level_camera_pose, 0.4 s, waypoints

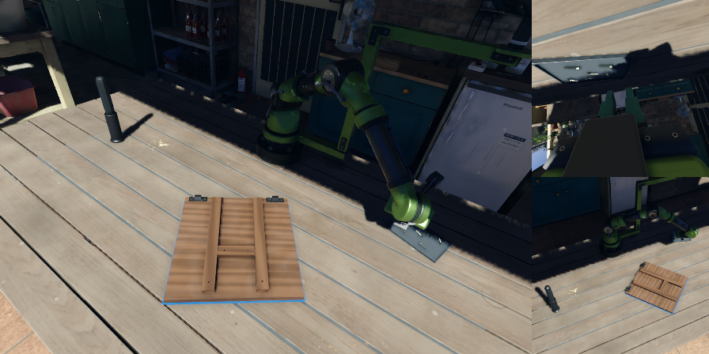R 414 524 543, 46 66 60, -79 -1 61, 20. Camera 593, 5 62 78, 100 -8 0
R603631386546566560421499561020

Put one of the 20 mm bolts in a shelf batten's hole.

R613637388557557559428500569020
